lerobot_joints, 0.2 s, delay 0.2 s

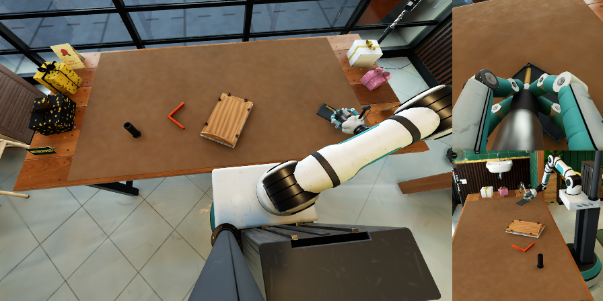R joints 70 61 92 89 60 5, 469 -490 65, 89 10 -44, -35 -47 -81, 20, tips 0 -22 143, 17 -6 141, 10 12 140, -10 13 142, -19 -7 143. Torso joints 675. Base. Camera -2 177 837, 38 -4 -92, -10 -100 0
{"j1.pos": 70.3, "j2.pos": 60.8, "j3.pos": 92.3, "j4.pos": 89.1, "j5.pos": 60.4, "j6.pos": 5.1, "grip.pos": 12, "thumb_x.pos": 0.0, "thumb_y.pos": -21.5, "thumb_z.pos": 143.4, "index_x.pos": 16.7, "index_y.pos": -6.5, "index_z.pos": 141.1, "middle_x.pos": 9.6, "middle_y.pos": 12.0, "middle_z.pos": 140.3, "ring_x.pos": -10.3, "ring_y.pos": 13.0, "ring_z.pos": 141.5, "little_x.pos": -18.6, "little_y.pos": -6.7, "little_z.pos": 142.6, "t1.pos": 675.0, "forward.pos": 0.0, "left.pos": 0.0, "turn_left.pos": 0.0}

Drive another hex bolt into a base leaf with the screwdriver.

{"j1.pos": 69.7, "j2.pos": 60.1, "j3.pos": 88.2, "j4.pos": 80.6, "j5.pos": 59.8, "j6.pos": 17.5, "grip.pos": 3, "thumb_x.pos": -1.0, "thumb_y.pos": -1.5, "thumb_z.pos": 131.4, "index_x.pos": -6.4, "index_y.pos": -0.6, "index_z.pos": 125.1, "middle_x.pos": -2.7, "middle_y.pos": -4.9, "middle_z.pos": 126.2, "ring_x.pos": -0.3, "ring_y.pos": -4.2, "ring_z.pos": 129.4, "little_x.pos": 6.4, "little_y.pos": -1.9, "little_z.pos": 125.6, "t1.pos": 675.1, "forward.pos": 0.1, "left.pos": 0.0, "turn_left.pos": 0.0}
